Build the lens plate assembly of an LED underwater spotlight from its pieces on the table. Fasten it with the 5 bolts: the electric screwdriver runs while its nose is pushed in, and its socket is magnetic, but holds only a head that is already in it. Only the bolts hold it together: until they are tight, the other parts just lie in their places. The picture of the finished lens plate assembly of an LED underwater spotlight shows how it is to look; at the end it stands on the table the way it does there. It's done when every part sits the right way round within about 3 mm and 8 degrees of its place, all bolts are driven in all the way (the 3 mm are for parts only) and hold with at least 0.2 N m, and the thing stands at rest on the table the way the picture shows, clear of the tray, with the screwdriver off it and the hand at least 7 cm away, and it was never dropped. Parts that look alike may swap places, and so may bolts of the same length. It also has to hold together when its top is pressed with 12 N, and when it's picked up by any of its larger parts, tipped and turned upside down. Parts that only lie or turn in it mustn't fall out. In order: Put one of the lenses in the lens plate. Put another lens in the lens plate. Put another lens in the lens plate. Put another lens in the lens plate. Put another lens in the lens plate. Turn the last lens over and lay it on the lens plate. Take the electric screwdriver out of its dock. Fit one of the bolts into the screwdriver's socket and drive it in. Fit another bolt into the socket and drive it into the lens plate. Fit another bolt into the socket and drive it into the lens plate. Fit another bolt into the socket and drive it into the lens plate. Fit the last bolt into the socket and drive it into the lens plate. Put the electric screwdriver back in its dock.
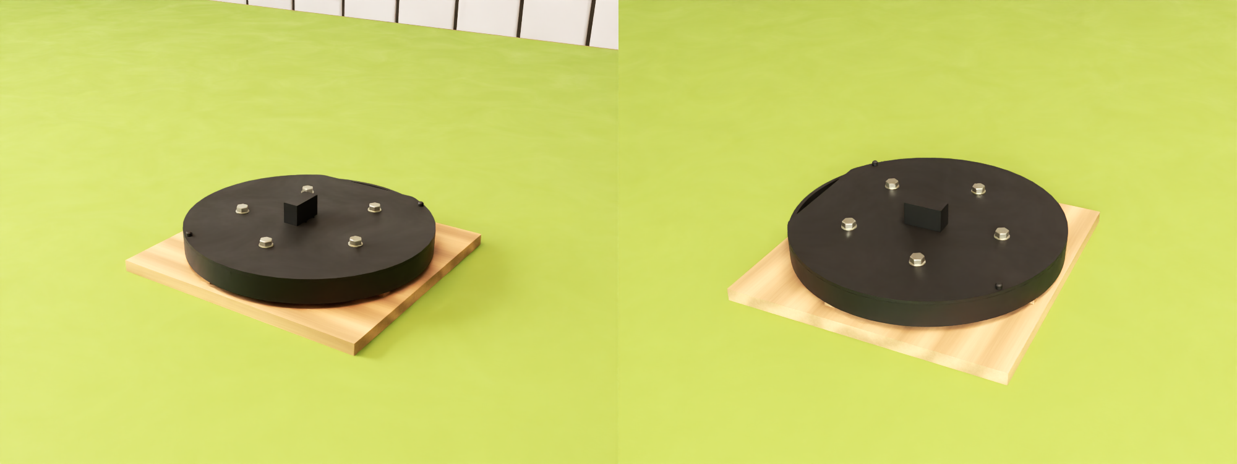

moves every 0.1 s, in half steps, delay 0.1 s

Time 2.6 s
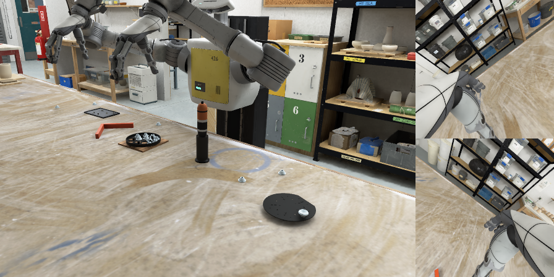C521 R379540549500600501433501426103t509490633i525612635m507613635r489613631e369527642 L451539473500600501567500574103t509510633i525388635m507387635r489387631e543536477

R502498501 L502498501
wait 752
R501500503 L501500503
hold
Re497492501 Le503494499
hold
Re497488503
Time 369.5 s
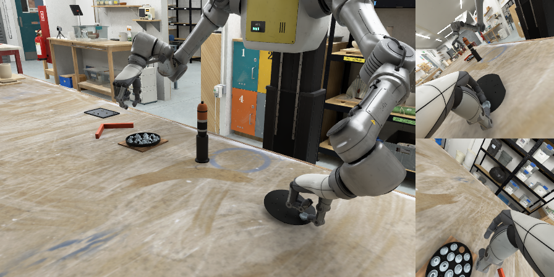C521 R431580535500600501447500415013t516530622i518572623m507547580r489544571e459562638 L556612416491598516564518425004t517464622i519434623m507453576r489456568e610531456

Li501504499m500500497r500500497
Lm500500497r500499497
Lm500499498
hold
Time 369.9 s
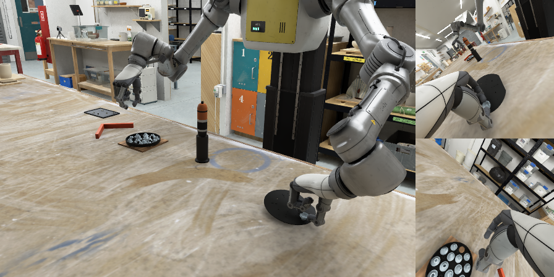C521 R431580535500600501447500415013t516530622i518572623m507547580r489544571e459562638 L556612416491598516564518425005t517464622i519434623m507452572r489455564e610531456

hold
hold
hold
Lt500494498
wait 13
R499498497497500501500 L500492504
R495496491495500502500 L500484504
R491496481490500502500 L501470503e518484492
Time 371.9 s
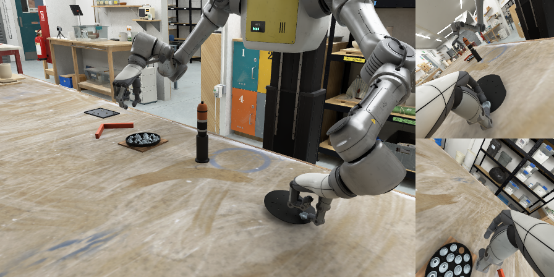C521 R431580534499600499447499415013t516530622i518572623m507547580r489544571e459562637 L556611416491598516564518425004t517464622i519434624m507452572r489455564e611531456

R487494469485498505500 L501454503
R482494456478498506500 L503436503
R476492444471498507500 L503422503
R474492437468498510500 L503410503
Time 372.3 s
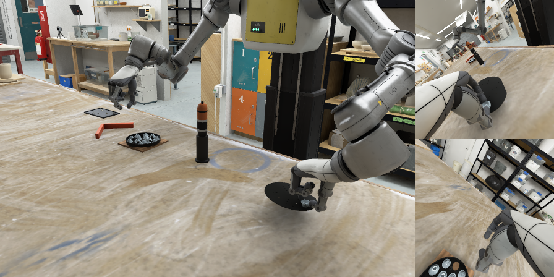C521 R427579524496599485448485416013t516530622i518572623m507547580r489544571e461564634 L557599416491598515564517425004t517463622i519434624m507452572r489455564e620525454

R471492434465496511500 L500400506e537454489
R471492434462494512500 L494404508502492501500
R473490435462494514500 L485418511501480498500
R476486438463494515500 L479444513502470494500
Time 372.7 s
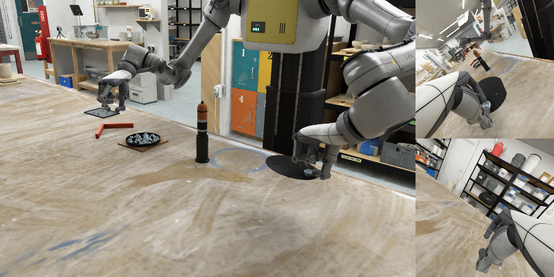C521 R421577509489591461454461421013t516530622i518572623m507547580r489544571e465568628 L555580417491599515569517429004t517463622i519434624m507452572r489455564e630516453

R481484442463492515500 L478466512502466494500
R486484446463490517500 L479484513502464494500
R491486449464488518500 L479490513500462494500
R499484452467488517500 L478488512500462494500e526482505
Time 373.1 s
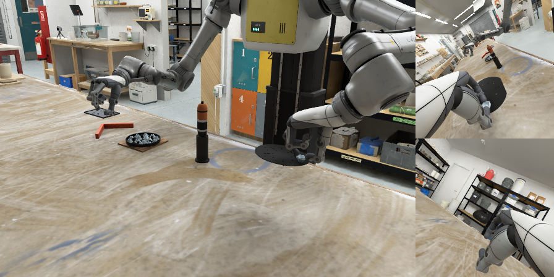C521 R417574496483578439465438430013t516530622i518572623m507547580r489544571e468570622 L551576419493599513585513450004t517463622i519434624m507452572r489455564e637513454

R504484458467486517500 L477488514500462494500t500496499
R512486462467484517500 L475488513500462494500
R517488466467482517500 L475490513499462493500
R523490471469482517500 L475490513499462493500
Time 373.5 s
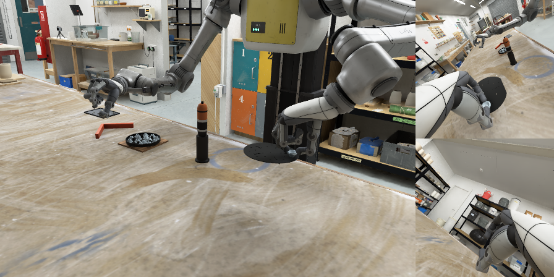C521 R420570486483560422481420443013t516530622i518572623m507547580r489544571e467569619 L546574421495599512596508475004t517463622i519434624m507452572r489455564e642508455

R529492477472480516500 L477490514499462493500
R535494484472478516500 L477490514500462496500
R540496488472476514500 L475490513500464496500
R545496491474476515500 L475490513499464493500
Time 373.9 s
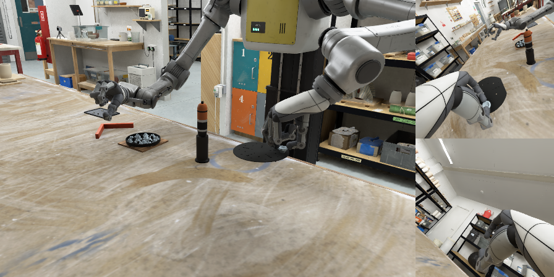C521 R427568481489540409499409459013t516530622i518572623m507547580r489544571e462566617 L541572423497599512600503501004t517463622i519434624m507452572r489455564e645505455

R550500495477474514500 L475490513499462493500
R555504499478472512500 L475488513499462493500
R556504506478470512500 L477490514500464494500
R558506511478470512500 L477490514502464494500
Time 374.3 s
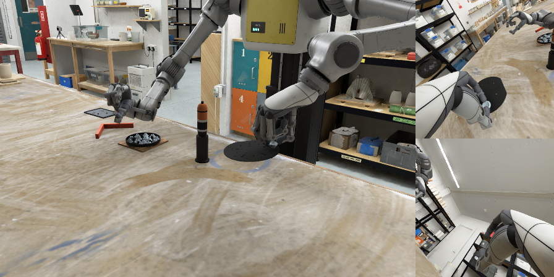C521 R438569481504524403514404477013t516530622i518572623m507547580r489544571e458562614 L536570425500599511596497528004t517463622i519434624m507452572r489455564e644505455

R563508515478468510500 L474488515503462497500i501506497
R565512521479468509500 L474488515503462497500t500496499i500504498m500500499
R563514524482468508500 L477490514505462498500t500496499i500504499m500500498r500499499
R484494498505508498500 L506500500499510502500t500496499m500500498r500499498
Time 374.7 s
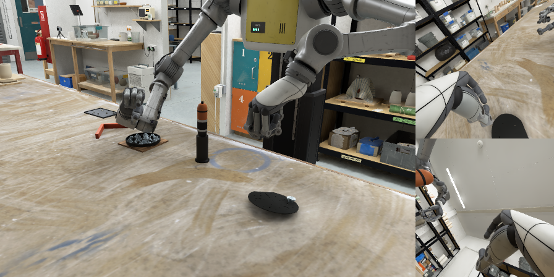C521 R452571485524510403524403496013t516530622i518572623m507547580r489544571e457561609 L531568428498599514585494553000t518458621i519440621m507452571r489455564e640510455

Lt500497500i501503500m500500498r500499498
R478490495 Lt500497500m500499498r500499498
Lt500497500i501503500r500499498
Lt500497499i500503499
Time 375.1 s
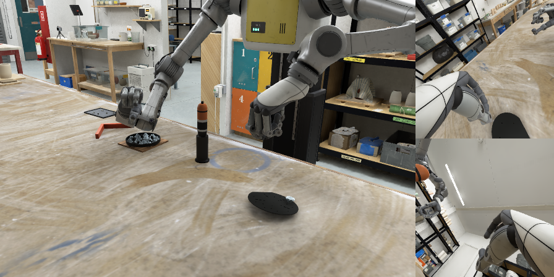C521 R447569483515515402522403488013t516530622i518572623m507547580r489544571e457561611 L533569427499599513590495543000t519455621i520442622m507451569r489453561e642508455

L499498502t500496499i500504499m500500499
Lt500496499
Lt500496499
Lt500496499i501504498
Lt500496499i501505498
hold
Lt500495498
Lt500495498
